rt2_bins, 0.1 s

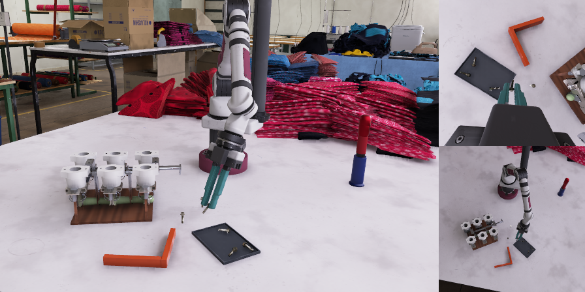R 422 156 75, 36 -17 -92, -11 -98 13, 11. Camera 1215 547 495, -87 -40 -30, -43 90 3

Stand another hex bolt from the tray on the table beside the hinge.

0 127 124 129 127 140 133 255
